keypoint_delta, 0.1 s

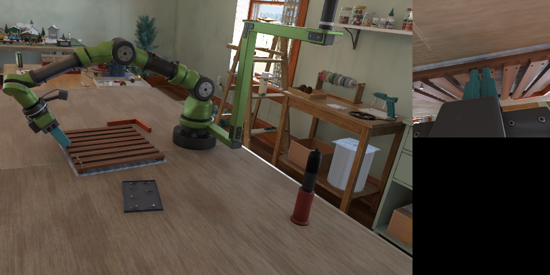R -407 434 979, 45 84 30, -55 0 84, 6. Camera 476, 4 36 93, 99 -11 0

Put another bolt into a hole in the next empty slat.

R500502500497501505503501495
